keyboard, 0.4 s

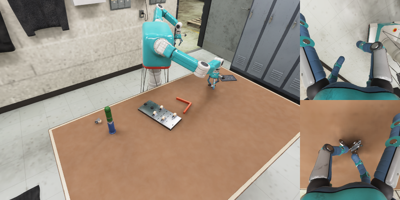R 560 867 1253, 1 100 -1, -98 1 19, 14, tips 0 -14 120, 94 0 110, 0 14 120, -94 0 110. L 332 804 2006, 2 100 0, 70 -1 -71, 42, tips 0 28 124, 96 0 108, 0 -28 123, -92 0 112. Base. Camera 895, 0 65 76, 100 0 0

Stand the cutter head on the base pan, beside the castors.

R> d1 f3 w8 z38 thumb 0 -12 0 middle 0 12 0
